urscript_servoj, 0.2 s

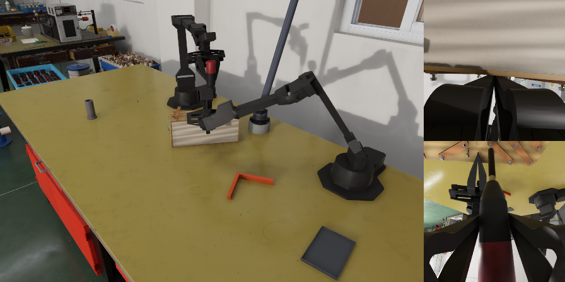R joints 66 -14 106 1 40 -2, 237 -72 284, 29 68 -67, -92 40 0, 35. L joints 49 38 77 78 72 -111, 272 -65 135, -57 -76 -31, 80 -60 -1, 0. Camera 1002 781 664, -58 -64 -50, -74 67 1
servoj([1.1460, -0.2439, 1.8572, 0.0243, 0.6967, -0.0296]) # right
rq_move(118) # right
servoj([0.8583, 0.6677, 1.3451, 1.3602, 1.2529, -1.9312]) # left
rq_move(255) # left

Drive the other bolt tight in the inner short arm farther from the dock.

servoj([1.1574, -0.2287, 1.8345, 0.0216, 0.6968, -0.0227]) # right
rq_move(157) # right
